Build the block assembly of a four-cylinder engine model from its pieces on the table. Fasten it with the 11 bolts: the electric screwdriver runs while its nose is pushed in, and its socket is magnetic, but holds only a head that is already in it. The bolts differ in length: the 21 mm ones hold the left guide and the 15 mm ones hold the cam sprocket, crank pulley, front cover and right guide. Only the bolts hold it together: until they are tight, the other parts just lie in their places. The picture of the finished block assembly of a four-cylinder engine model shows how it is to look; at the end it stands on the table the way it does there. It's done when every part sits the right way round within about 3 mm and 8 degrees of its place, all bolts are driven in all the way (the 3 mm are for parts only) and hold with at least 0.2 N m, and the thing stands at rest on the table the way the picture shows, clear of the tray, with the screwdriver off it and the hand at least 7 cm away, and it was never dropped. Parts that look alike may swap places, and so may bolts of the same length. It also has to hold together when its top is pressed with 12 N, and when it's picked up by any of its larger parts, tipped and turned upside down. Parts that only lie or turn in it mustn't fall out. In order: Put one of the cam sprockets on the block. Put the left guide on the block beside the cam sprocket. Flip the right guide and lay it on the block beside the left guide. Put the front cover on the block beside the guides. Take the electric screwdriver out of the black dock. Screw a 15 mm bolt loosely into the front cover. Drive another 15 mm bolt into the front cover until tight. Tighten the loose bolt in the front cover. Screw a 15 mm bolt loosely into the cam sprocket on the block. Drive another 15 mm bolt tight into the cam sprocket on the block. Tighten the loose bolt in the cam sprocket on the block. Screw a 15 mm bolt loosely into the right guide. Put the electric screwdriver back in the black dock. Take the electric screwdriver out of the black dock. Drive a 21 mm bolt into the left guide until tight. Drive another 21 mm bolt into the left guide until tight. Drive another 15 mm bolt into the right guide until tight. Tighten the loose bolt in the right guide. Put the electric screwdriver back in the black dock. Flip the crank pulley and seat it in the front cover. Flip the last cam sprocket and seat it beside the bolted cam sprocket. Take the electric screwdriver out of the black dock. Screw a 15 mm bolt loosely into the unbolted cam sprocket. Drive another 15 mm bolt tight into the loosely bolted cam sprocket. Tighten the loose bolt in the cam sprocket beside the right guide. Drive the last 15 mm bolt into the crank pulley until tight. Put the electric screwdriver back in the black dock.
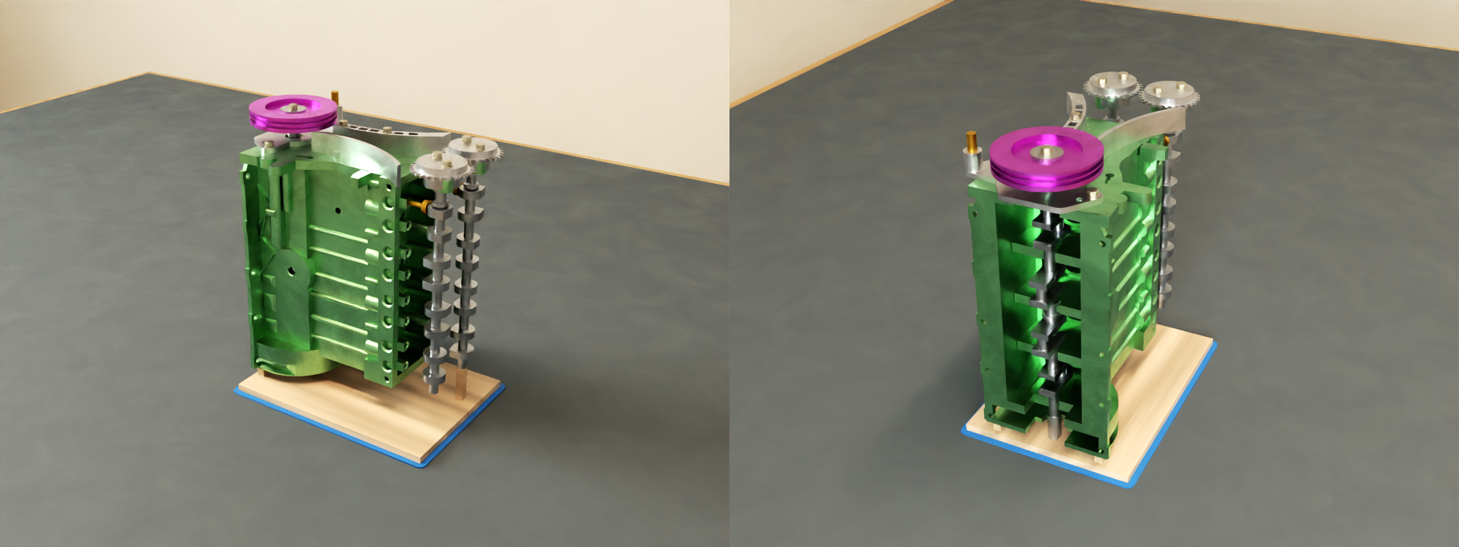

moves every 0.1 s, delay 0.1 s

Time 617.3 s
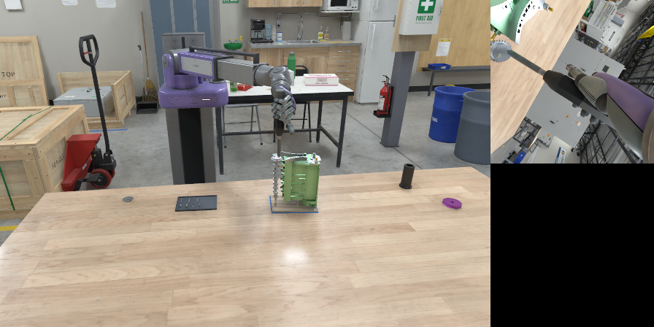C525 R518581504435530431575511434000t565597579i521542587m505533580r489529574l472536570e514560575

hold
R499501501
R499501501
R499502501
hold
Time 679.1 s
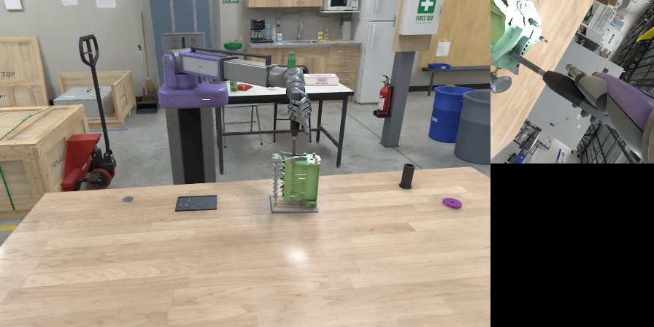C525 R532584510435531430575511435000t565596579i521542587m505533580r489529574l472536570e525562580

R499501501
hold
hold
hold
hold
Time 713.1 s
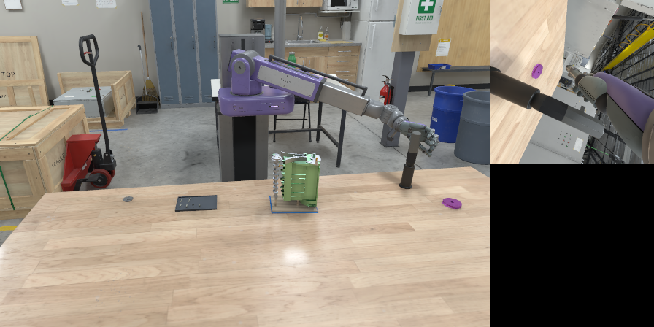C525 R660626549467533411593496464000t564596580i523588609m505592616r486587611l468576596e626600610

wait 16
R495501496
R489504490
R485506486
R484506485500499499500
R485505488
R487503492
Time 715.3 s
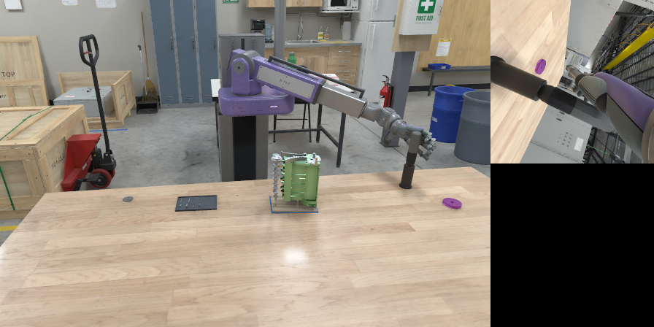C525 R654629543468533411593495465000t564596580i523588609m505592616r486587611l468576596e620602605

R491501495
hold
hold
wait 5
R498500500
R496500499
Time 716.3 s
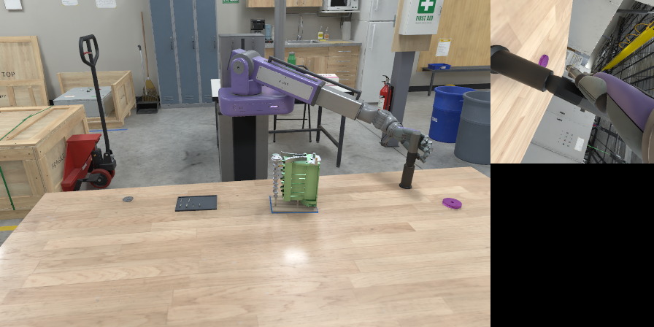C525 R651629542468533411594495465000t564596580i523588609m505592616r486587611l468576596e618603604

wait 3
Rl500501501
hold
Rl499500501
hold
hold
R497500499
Rl500500499
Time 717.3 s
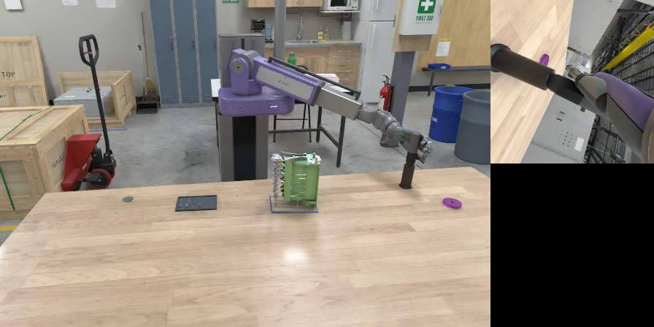C525 R651630541468533411594495465000t564596580i523588609m505592616r486587611l467577597e618603604

R497500499
Rl501500499
hold
Rl501499500
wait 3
Ri500491499m500491499r501491499
Ri499485497m500484497r501484497
Ri499485497m500484496r501485496
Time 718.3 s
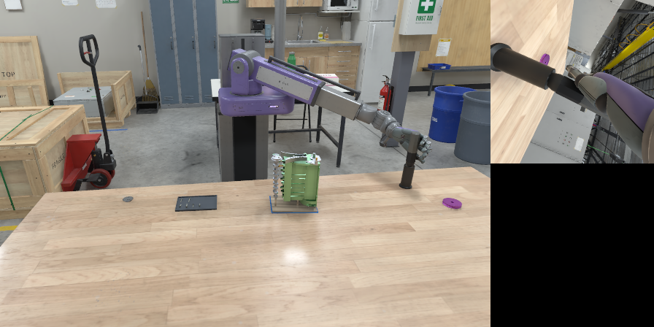C525 R650630541468532411594495465000t564596580i523583609m505587616r487582610l468576596e617603604

Ri499485495m500485495r501485495
Ri500486494m500485493r501486494
Ri500487493m500486493r501486493
Ri500488492m500487491r501488492
Ri499489491m500488490r500489491
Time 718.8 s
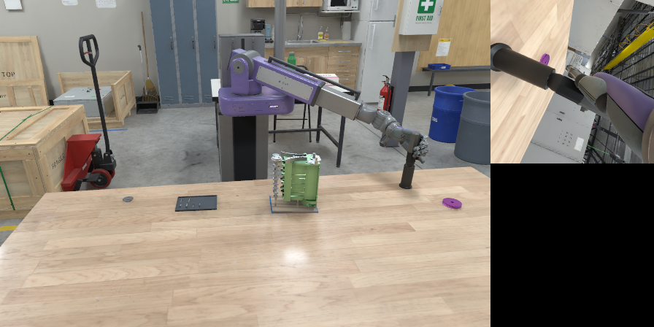C525 R650630541468532411594495465000t564596580i522558599m505560605r488556600l468576596e617603604

Ri499500500m500487489r500488489
Ri501502502m500486488r501488488
R498499500501500500500m500487486r501488487
Ri501499499m500497497r500497497l500496500
hold
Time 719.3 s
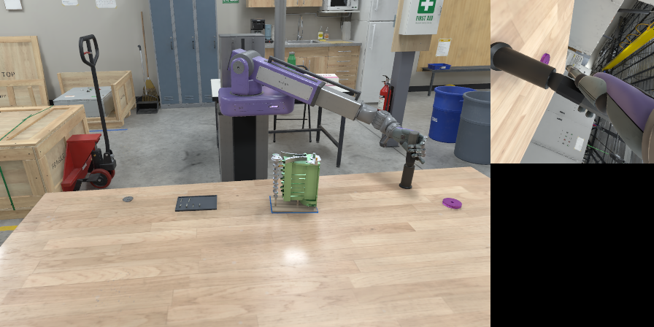C525 R650630541468532411593496464000t564596580i522558599m505543591r489540586l468575596e618603604

Ri500497498m500500498r500500499l500495499
Ri500497497l501495499
Ri500496496r500499497l501495499
Rm500498496r500499497l501495499
Ri499497496m500498495r500498496l501496499
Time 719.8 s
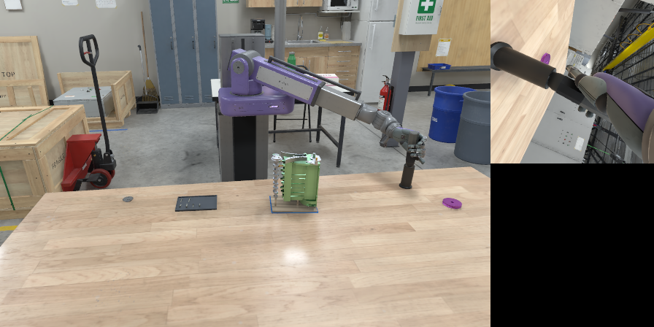C525 R650630541467532411593496464000t564596580i522554596m505544591r489541586l469567595e618603604

hold
Ri500497496m500498495l500498499
Rr500498496l500498499
Ri500497496l500498499
Rl500498499
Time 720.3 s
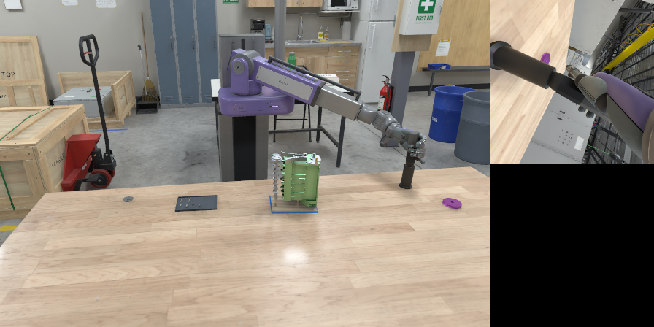C525 R650630541467532411593496464000t564596580i523553594m505544590r489540585l469564593e618603604

Rm500498495l500498499
Rr500498496
Rm500498495l501498499
hold
Rl501498499
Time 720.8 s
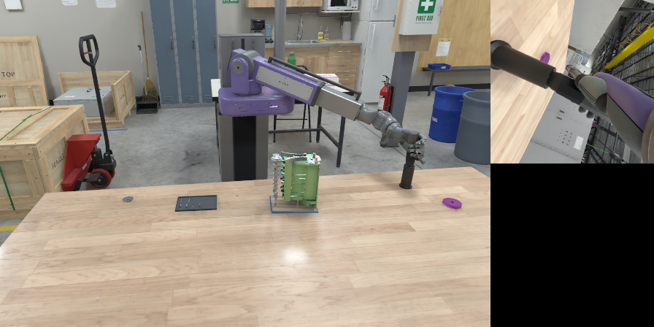C525 R650630540467532411593496464000t565596580i523553594m505543589r489539584l470561591e618603604

R499496502l500498499
R499490502l500498499
R499480501m500498495l500498499
R499469502i499497496l500498499
R499462501m500498495r500498496
R500458501l500498499
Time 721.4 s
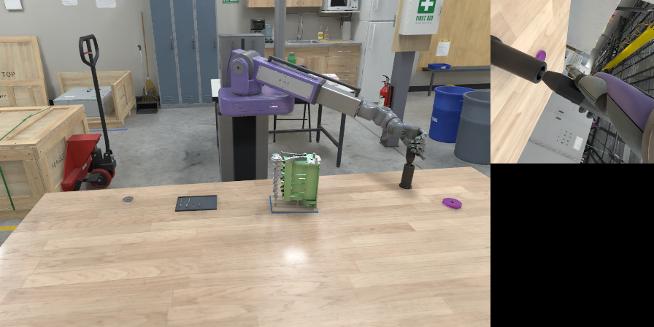C525 R650623541468532411593496465000t565596580i522552593m505542588r489539584l470558590e617598604

R500456501i500497496
R500457501m500498495l501498499
R499466501
R499481501i500497496l500498499
Rm500498495l500498499
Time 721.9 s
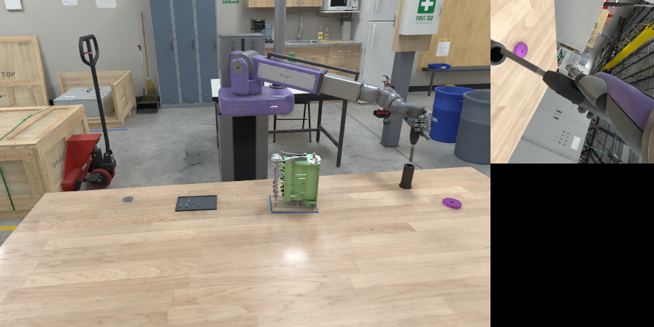C525 R650603541468533411594496465000t565596579i522550592m505541588r489538583l471555589e616580604

Rr500498496l500498499
hold
Rm500498495l500498499
Rr500499495
Ri500497496l500498499
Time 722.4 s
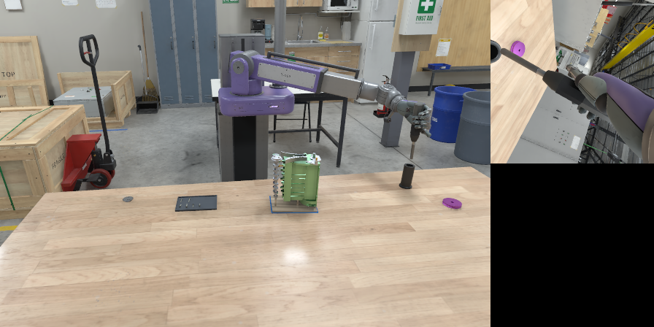C525 R650603541468533411593496465000t565596579i522550592m505540588r489537583l470553588e616580604

R499498500m500498494l501498499
hold
Rl501498499
Rl500498499
Rr500499496l500498499
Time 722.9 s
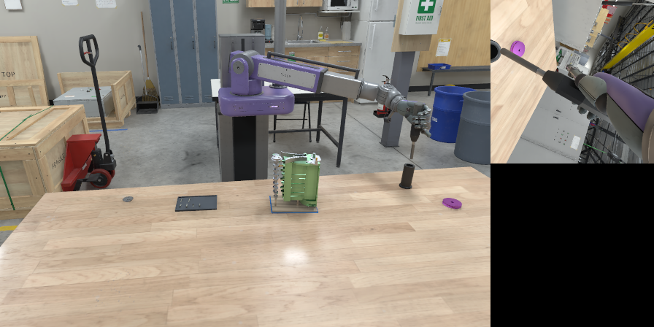C525 R650603541468533411593496465000t565596579i522549592m505540587r489537583l471549586e616580604

R499498501501500499500l500498499
Rl500499499
Rl500499499
R499499500l500499498
hold
Rl500499498
hold
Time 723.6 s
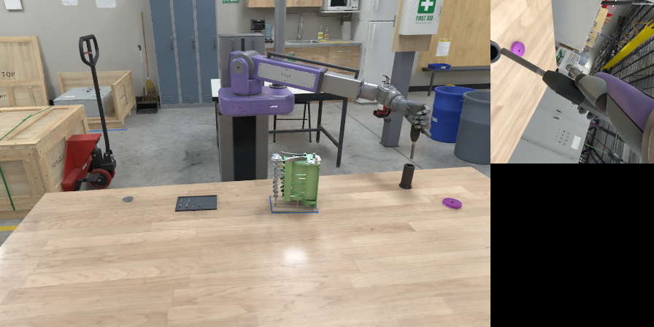C525 R650603541468533411593495465000t565596579i522549592m505540587r489537583l471547583e616580604

Rl501499498
hold
hold
Rr500499496l500499498
hold
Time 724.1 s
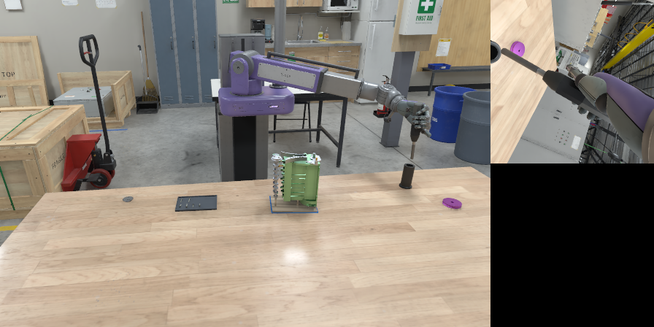C525 R650603541468533411593495465000t565596579i522549592m505540587r489537583l472546581e616580604

hold
Rl500499498
hold
hold
hold
Rl500499498
hold
hold
hold
Rr500499496
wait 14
R499497500
R499493500
